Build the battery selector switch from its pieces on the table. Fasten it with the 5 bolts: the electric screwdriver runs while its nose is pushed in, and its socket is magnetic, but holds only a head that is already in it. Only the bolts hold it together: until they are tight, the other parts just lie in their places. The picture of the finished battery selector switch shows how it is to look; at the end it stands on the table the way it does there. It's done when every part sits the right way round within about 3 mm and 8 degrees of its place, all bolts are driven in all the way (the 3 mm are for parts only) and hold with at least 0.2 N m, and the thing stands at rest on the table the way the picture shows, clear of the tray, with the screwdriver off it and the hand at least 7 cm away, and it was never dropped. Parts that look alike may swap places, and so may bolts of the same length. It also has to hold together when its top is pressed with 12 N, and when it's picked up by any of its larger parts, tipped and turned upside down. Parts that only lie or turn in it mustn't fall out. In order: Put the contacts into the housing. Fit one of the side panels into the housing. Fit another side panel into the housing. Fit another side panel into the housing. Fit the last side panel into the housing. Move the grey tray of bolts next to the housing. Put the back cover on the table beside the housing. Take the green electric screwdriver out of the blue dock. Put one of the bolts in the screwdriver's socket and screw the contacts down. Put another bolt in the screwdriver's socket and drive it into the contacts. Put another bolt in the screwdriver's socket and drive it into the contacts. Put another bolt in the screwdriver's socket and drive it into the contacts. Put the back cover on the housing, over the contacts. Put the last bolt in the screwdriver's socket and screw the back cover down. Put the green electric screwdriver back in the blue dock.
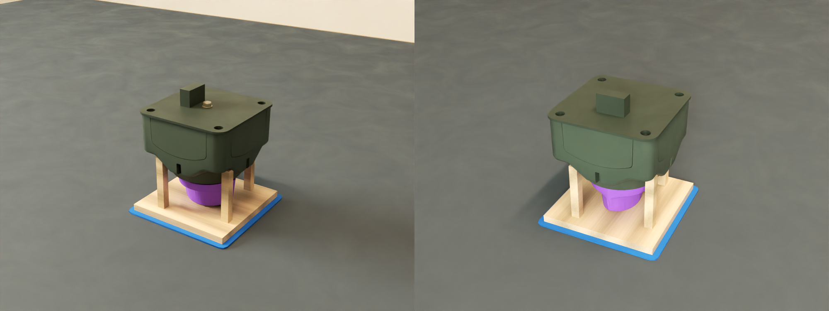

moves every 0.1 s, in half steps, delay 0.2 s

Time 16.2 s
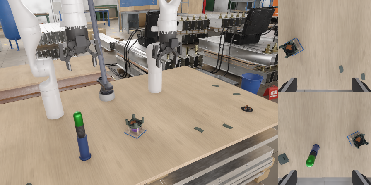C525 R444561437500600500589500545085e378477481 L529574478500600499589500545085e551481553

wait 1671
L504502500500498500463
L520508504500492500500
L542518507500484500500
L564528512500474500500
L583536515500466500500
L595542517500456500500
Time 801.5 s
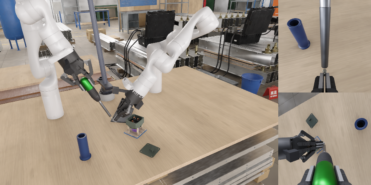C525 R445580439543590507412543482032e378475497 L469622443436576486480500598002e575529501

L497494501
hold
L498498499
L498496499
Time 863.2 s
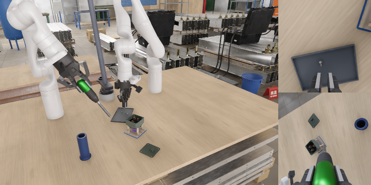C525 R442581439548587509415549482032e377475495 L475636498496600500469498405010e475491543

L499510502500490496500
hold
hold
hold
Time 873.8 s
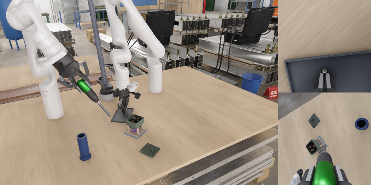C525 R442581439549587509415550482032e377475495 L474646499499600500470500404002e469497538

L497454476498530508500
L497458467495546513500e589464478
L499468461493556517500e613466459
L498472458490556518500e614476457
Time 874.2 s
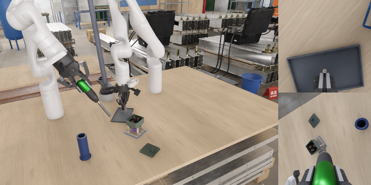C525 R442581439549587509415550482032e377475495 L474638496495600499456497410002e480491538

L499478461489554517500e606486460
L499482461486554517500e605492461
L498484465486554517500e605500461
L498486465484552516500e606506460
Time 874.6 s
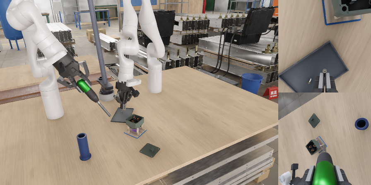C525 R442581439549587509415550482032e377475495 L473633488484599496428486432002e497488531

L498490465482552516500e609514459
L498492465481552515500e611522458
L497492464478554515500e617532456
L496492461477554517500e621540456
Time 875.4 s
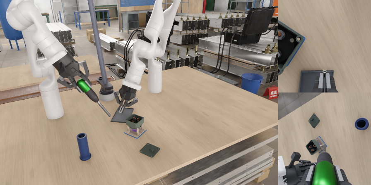C525 R442581439549587509415550482032e377475495 L472628473460591491409461510002e540495516

L498494458465552515500
L497494460463550514500e598576474
L499496456461548513500
L497496455461548513500
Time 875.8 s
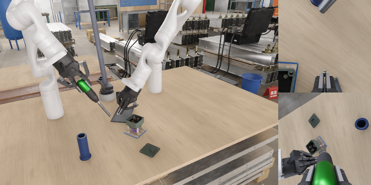C525 R442581439549587509415550482032e377475495 L472627465447584489425460552002e559506510

L498494453459546512500
L498494453459544512500
L497494455462538511500
L498496458466532509500
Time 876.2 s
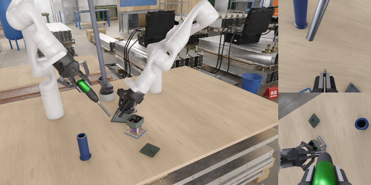C525 R442581439549587509415550482032e377475495 L471625454435574486456478587002e580529505

L497496467473524508500
L498498474481516506500
L500500484489508503500
L499498488
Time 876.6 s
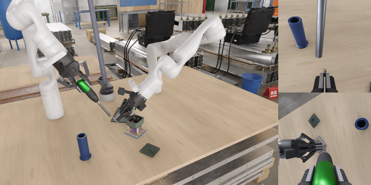C525 R442581439549587509415550482032e377475495 L471624446428567485475496597002e587541503

hold
L498498495
hold
L500500496
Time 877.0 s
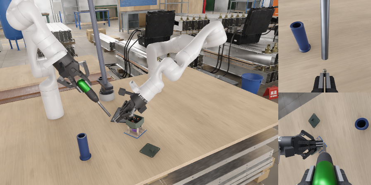C525 R442581439549587509415550482032e377475495 L471624444426566484479500598002e588545502

hold
hold
hold
hold
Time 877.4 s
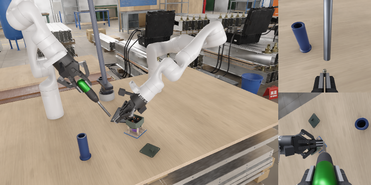C525 R442581439549587509415550482032e377475495 L471624443426566484479500598002e588545502

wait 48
L496496500
L492490502
L490488501
L493490501
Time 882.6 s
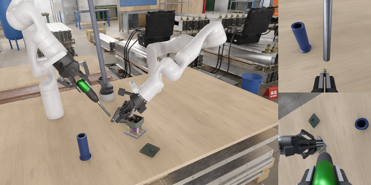C525 R442581439549587509415550482032e377475495 L470623443426566484479500598002e588545502

L494492499
L496492500
L497494501
L497496501
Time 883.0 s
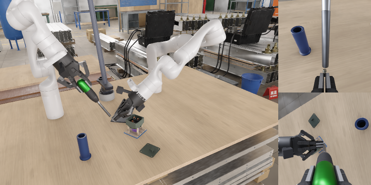C525 R442581439549587509415550482032e377475495 L469621443426566484479500598002e586543502

hold
L500498500
L500496500
L498496499
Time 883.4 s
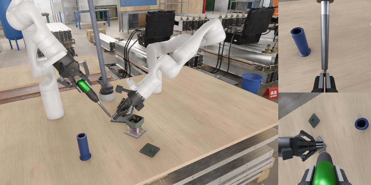C525 R442581439549587509415550482032e377475495 L468621443426566484479500598002e586542502

L498498499
L499498497
L501498498
L499498502
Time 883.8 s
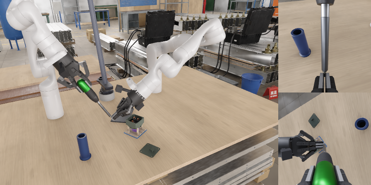C525 R442581439549587509415550482032e377475495 L468620443426566484479500598002e586542502

hold
hold
L497500501
hold
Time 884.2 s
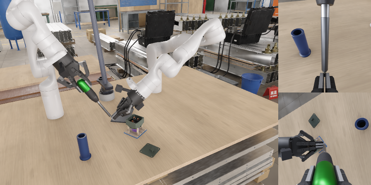C525 R442581439549587509415550482032e377475495 L468620443426566484479500598002e586541502

L498500499
L500500496
L499498497
hold
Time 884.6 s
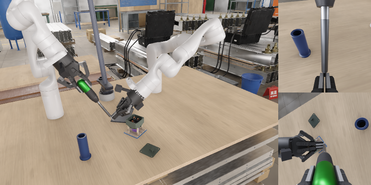C525 R442581438549587509415550482032e377475495 L468619443426566484479500598002e585541501

hold
hold
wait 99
L500500500500500500505
hold
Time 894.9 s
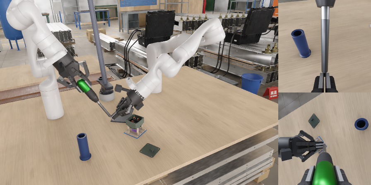C525 R442581438549587509415549482032e377475496 L468619443426566484479500598002e585541501

hold
hold
hold
L504498502
L506496501
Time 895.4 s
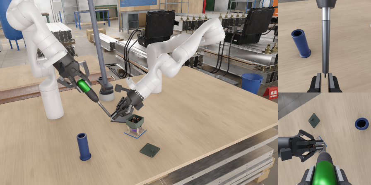C525 R442581439549587509415550482032e377475495 L467619443426566484479500598011e585541501

R498496499 L511492501
L516488504500502500495
R496492500 L538482514501506503500
R496486503499500502500 L561482522501510507500
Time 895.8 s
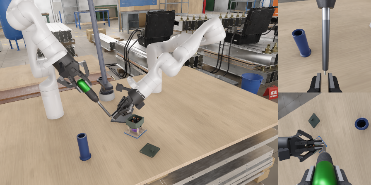C525 R442581439549587509415550482032e377475495 L469618443426566484479500598011e586541502

R508474511497500505500 L587496529499516511500
R526466523499500511500 L591508533499522515500
R544472533497500514500 L579516531499518515500
R554482534496500516500 L554518527499514511500
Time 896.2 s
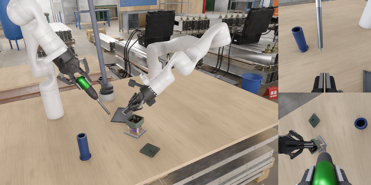C525 R443577440547588508414547482032e376474497 L483616449422562490488500599002e597547510

R562490536496500516500 L535518524501510507500
R563492534498500517500 L519520515502508505500
R561494538497500519500 L500520509
R566498538496500520500e550504479 L490516506499504502500
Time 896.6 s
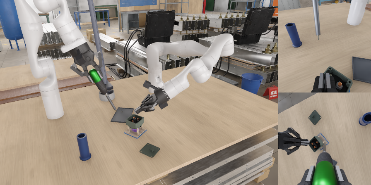C525 R455574447535593506409536481032e376474498 L494619454417556497496500600002e607562517

R573502542496498520500
R581510544497498523500
R585516548496500525500
R582524547494500524500
